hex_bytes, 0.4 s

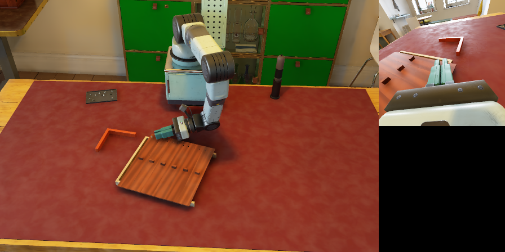R -136 1081 1237, -96 22 -16, -17 0 99, 6. Camera 1129, 0 64 77, 100 1 0

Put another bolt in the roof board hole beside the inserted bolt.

7D580B808800800800FF6
